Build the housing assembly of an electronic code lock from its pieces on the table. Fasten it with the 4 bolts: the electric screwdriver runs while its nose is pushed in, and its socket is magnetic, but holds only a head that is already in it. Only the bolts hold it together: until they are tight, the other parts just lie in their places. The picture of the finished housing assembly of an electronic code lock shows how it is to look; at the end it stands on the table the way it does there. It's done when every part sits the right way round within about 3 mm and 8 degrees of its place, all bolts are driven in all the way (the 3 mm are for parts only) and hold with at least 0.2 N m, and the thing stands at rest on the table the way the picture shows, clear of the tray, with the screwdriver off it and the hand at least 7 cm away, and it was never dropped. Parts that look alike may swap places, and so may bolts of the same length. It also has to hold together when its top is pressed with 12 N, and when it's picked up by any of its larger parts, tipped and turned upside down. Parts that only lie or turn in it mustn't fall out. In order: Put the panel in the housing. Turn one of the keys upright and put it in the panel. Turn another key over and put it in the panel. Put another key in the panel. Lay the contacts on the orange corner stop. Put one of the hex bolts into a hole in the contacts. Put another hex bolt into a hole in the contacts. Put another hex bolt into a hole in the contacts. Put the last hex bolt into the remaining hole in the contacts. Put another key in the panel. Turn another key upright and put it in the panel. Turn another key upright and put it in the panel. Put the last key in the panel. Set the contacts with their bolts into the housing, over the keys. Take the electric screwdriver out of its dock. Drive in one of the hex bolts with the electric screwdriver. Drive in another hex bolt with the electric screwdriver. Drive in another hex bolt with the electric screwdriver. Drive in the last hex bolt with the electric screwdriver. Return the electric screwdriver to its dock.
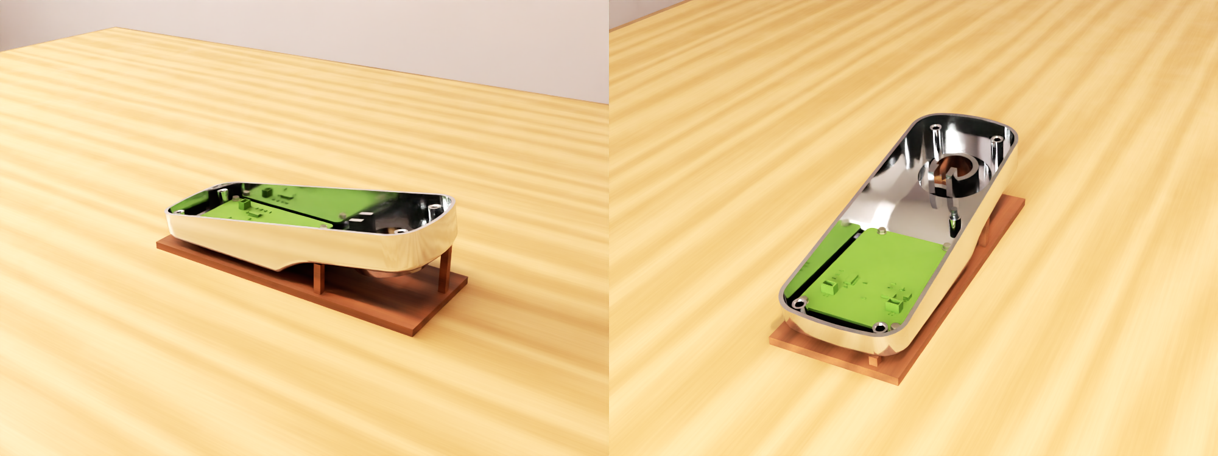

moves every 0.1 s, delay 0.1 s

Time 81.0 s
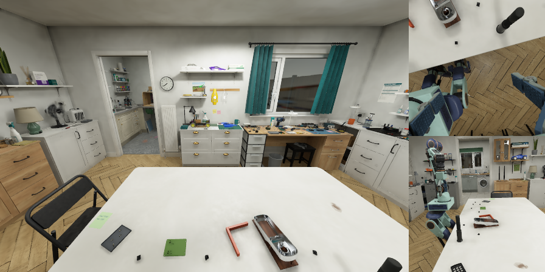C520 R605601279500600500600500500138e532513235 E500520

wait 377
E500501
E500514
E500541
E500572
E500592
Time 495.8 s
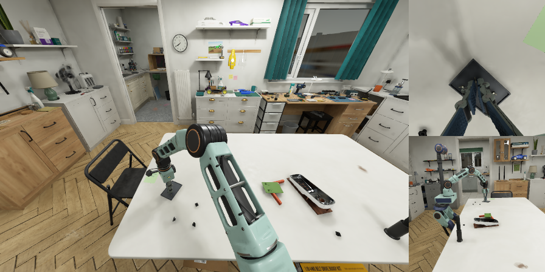C533 R445676374500600500445500584006e497554325 E501533

R514487501500503500500
R525486502500504500500
R537488503500506500500
R544491504499508500500
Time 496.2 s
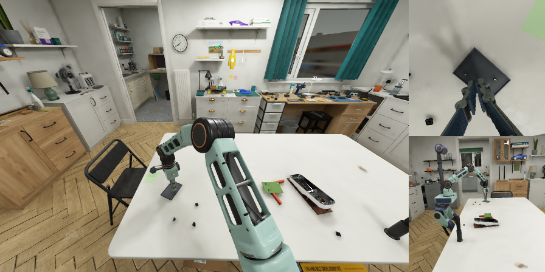C533 R453671375500600501449500586006e501549324 E501533

R545494504499508500500
R545497503499507499500
R546498502500507499500
R547499502500508500500
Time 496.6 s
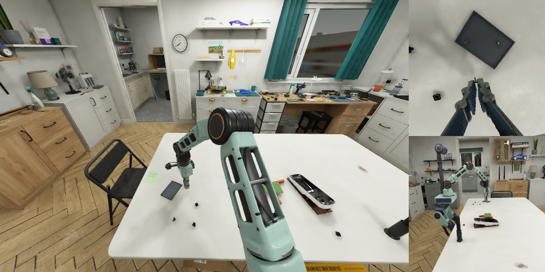C533 R472668376500600500460500591006e512542323 E501533

R547499503500508500500
R547500503499508499500
R546500503499508499500
R548500504500508500500
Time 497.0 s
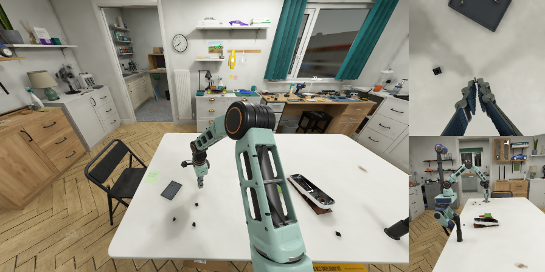C533 R493668377501600500471501596006e522538321 E501533

R548500504500508500500
R547500505500508498500
R549500506499508496500
R548499506499507494500
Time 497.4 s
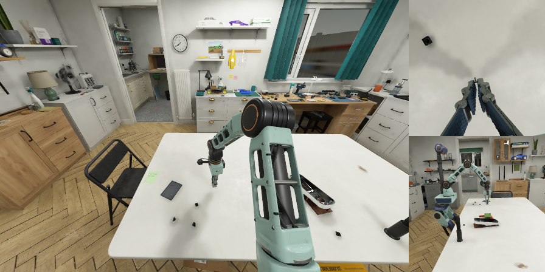C533 R513668378502600499483501598006e532536320 E501533

R546498505498507492500
R544497504498508489500
R544497505498508487500
R545498505498508485500
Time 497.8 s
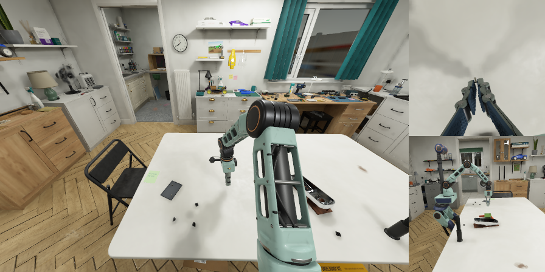C533 R534667380514599496494505600006e535537320 E501533

R543498504498507485500
R543497504499507485500
R544498504500507485500
R545499504500507485500
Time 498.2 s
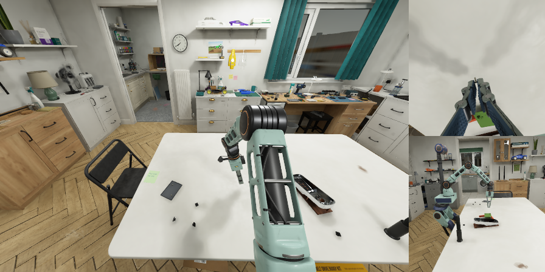C533 R553666382534594490507508599006e531540323 E501533

R543499504500507485500e489515511
R544499505500507485500
R545499505500506485500
R543500504501506486500
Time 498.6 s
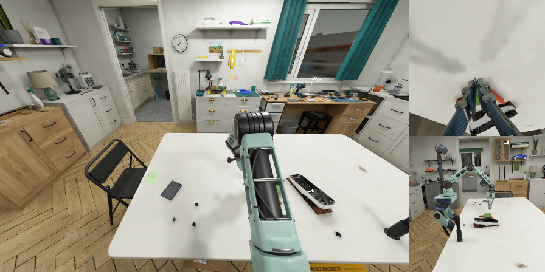C533 R572665384552584485519505598006e528547328 E501533

R534502502501504488500
R523503500501503491500
R512504500
R505503500500501498500
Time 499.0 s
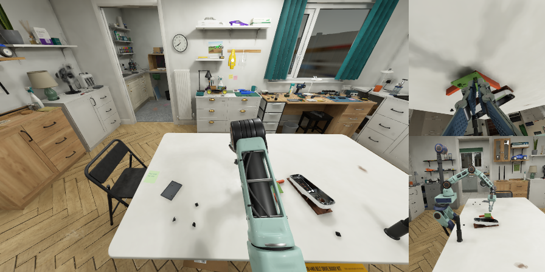C533 R585666384563575483526501597006e527554332 E501533

R502502500500500499500
hold
R500500500
hold
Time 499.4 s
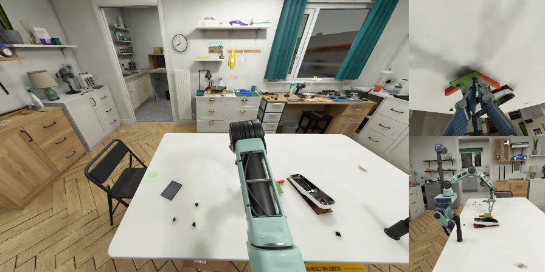C533 R586667385564575483526500597006e526556333 E501533

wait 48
R500503500
R500507500
R500508500
R500504501
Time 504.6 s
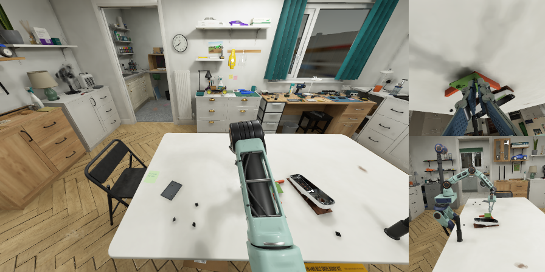C533 R586668385564575483526500597006e526557333 E501533

hold
R500500500
hold
hold
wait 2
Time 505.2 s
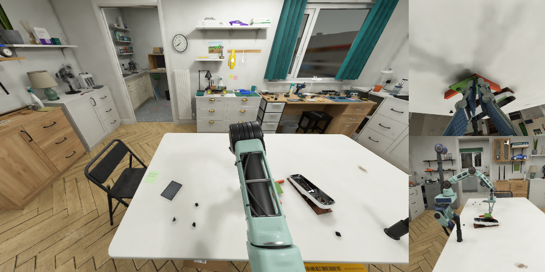C533 R586669385564575483526500597006e526557334 E501533

R500501500
R500502500
hold
R501501500
hold
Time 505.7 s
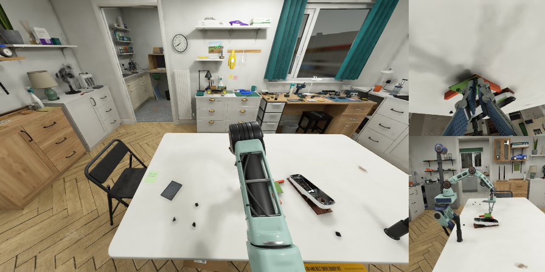C533 R586670385564575483526500597006e526558334 E501533

R501500500500500498500
R499500500499500494500
R497501500497500489500
R497502501496500485500
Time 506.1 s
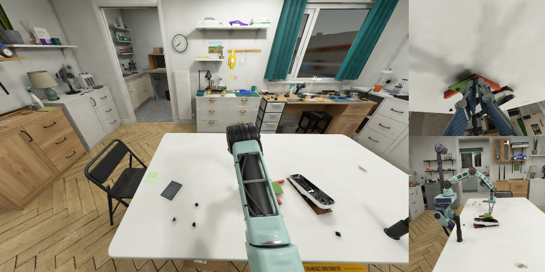C533 R586670385568571482526500597006e525559335 E501533

R497501501496500484500
R497501501496500484500
R496501501496500484500
R496501501496500485500
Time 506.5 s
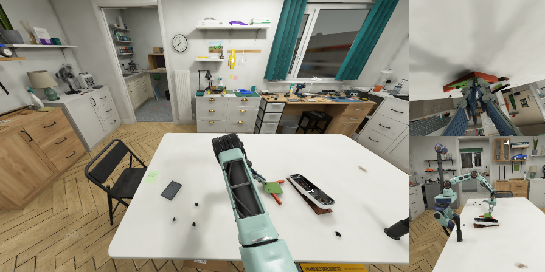C533 R584670385582552478526500597006e515572338 E501533

R496501501497500486500
R497502501497499488500
R498502500497499491500
R499501500499500496500
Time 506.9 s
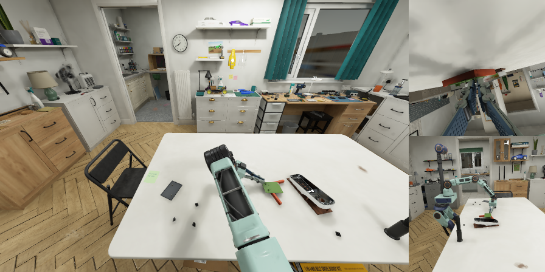C533 R583671386591534476526500597006e509586339 E501533

R500501500500500499500
hold
hold
hold
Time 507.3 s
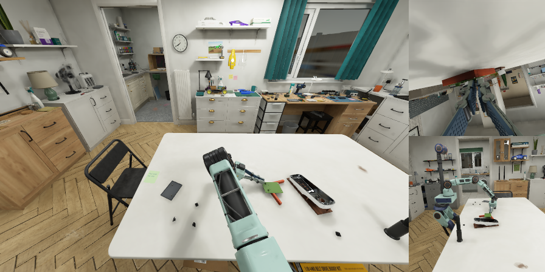C533 R582671386592532476526500597006e508589340 E501533

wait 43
R500500500500500500514
R500500500500500500508
hold
hold
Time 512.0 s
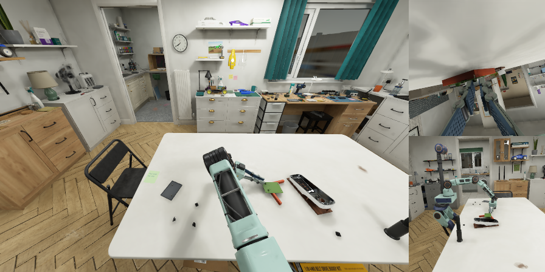C533 R582671386592532476526500597015e508589340 E501533

R500499500
R500498500
R500497500
R499496501
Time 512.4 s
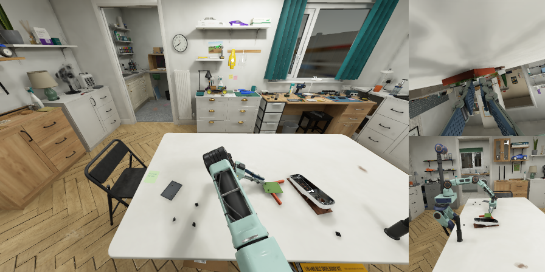C533 R582670386592532476526500597014e508588339 E501533

R498494501500500500512
R498493501
R499493500
R499495500
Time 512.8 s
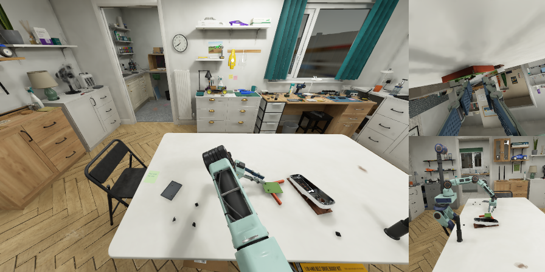C533 R582668386592532476526500597026e508586339 E501533

hold
hold
R500500500
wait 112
R499498500501501500500
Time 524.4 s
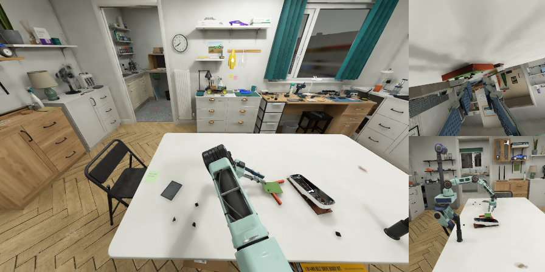C533 R582667386592532476526500597026e507585339 E501533

R496496500502501502500
R488494500505502505500
R479493500509503509500
R467493500514505514500
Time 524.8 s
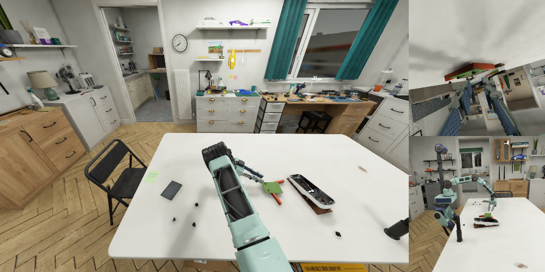C533 R578665386589538476528496596026e507582338 E501533

R459495499518508518500
R454497499519510520500
R454498499518511521500
R456497498517512521500
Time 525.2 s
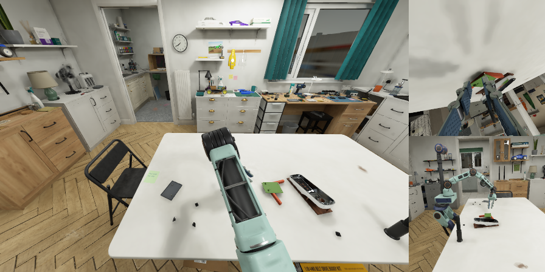C533 R560664385573565480542480589026e506564333 E501533

R459497497515512520500
R459499497514513520500
R457500497514515522500
R456500497513516523500
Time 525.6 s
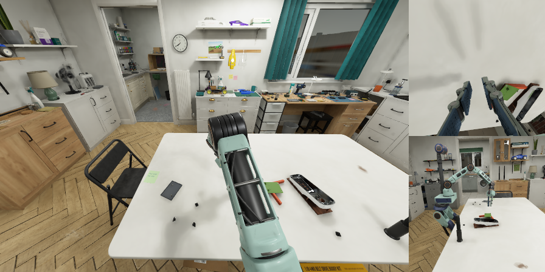C533 R542663384547587487563477574026e511548326 E501533

R456500498511516523500
R458500499509515521500
R460500498508515519500
R458501498506516515500
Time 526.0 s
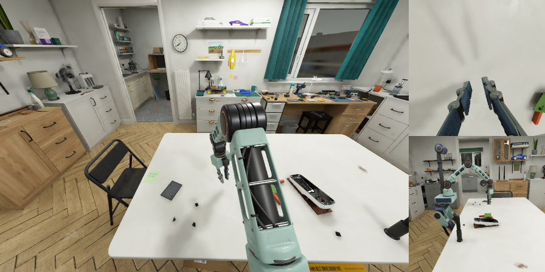C533 R523663383516599495584489554026e518538320 E501533

R456501498504516511500
R455502498502516507500
R456502498501515504500
R455502499500516502500
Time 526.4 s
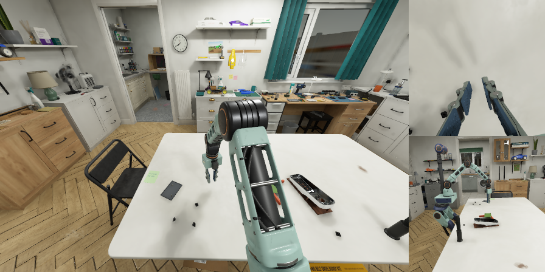C533 R504664383501600500595499531026e517535318 E501533

R454502500500516500500
R454502500500516500500
R453502498500516500500
R455501498500516500500
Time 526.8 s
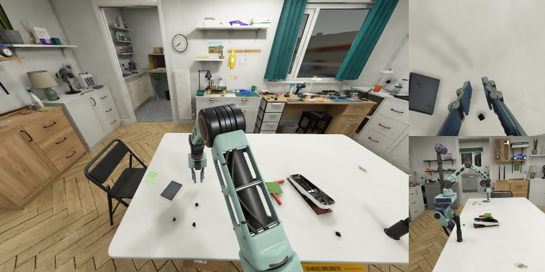C533 R484664382501600499600499508026e505539318 E501533

R455501499500515500500
R454501499501515500500
R453501498501516500500
R452501498500516501500
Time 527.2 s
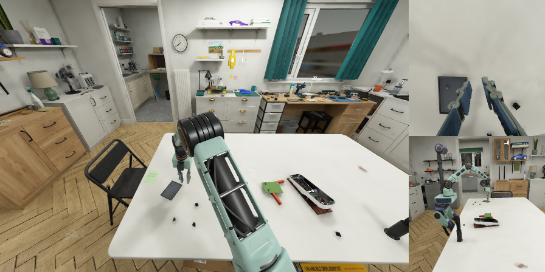C533 R464665382501600500599499484026e493543316 E501533

R457503499500515501500
R466508499500512500500
R476511499500508500500
R488512500501504501500
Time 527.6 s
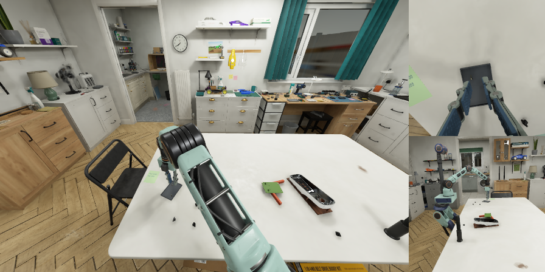C533 R447667381501600499593498465026e483551315 E501533

R495509501
R500505500
R500502500500500500500
hold
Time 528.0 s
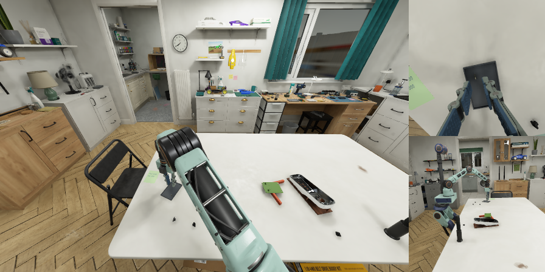C533 R445670381501600500593499462026e480554315 E501533

R500500500
hold
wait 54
R500500500500500500486
R500501500
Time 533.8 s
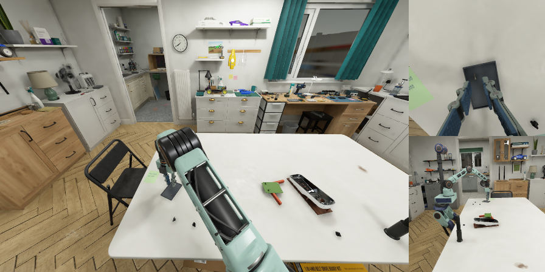C533 R445670381501600500593499462026e480554316 E501533

R500503500
R500506501
R499507501500501500500
R499507500
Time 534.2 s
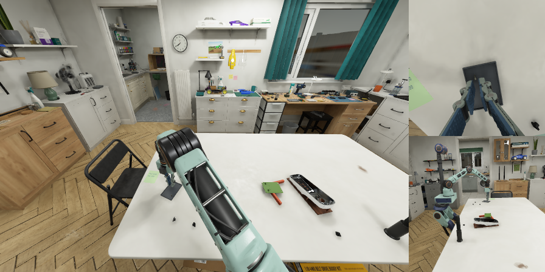C533 R445672382501600500593499462012e480555316 E501533

R500507500
R500507500
R500507500
R500505500
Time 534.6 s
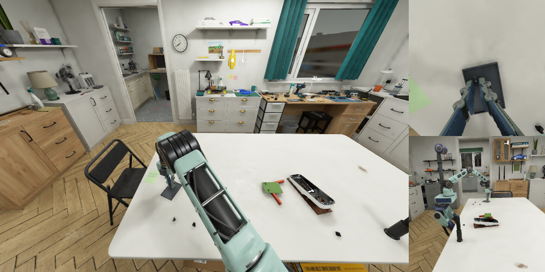C533 R445675382501600500592499462012e480557317 E501533

hold
R500502501
hold
hold
R500502500500500500494
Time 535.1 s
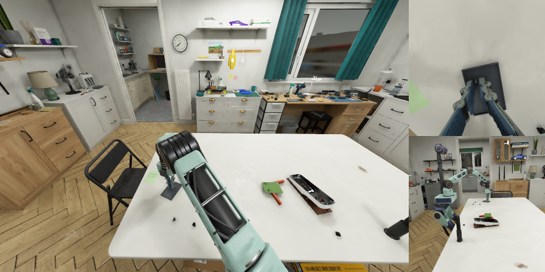C533 R445676382501600500592499462012e479558317 E501533

R500502500500500500494
R500502500500500500495
hold
hold
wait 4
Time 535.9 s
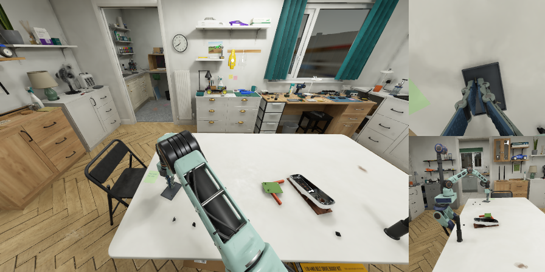C533 R445676382501600500592499462006e479558317 E501533

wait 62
R501501500
R502498500
R504493500500499500500
R511485499500497500500
R521480498500495500500
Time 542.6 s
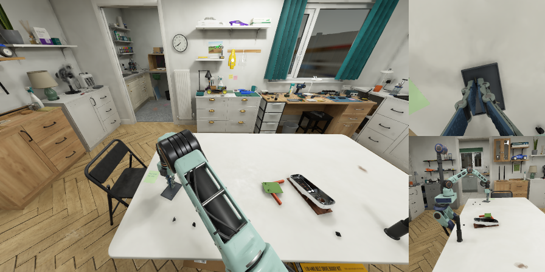C533 R446675382501600500593499462006e480556317 E501533

R533479498500492500500
R541482497499490500500
R547486496499488500500
R550491497500487499500
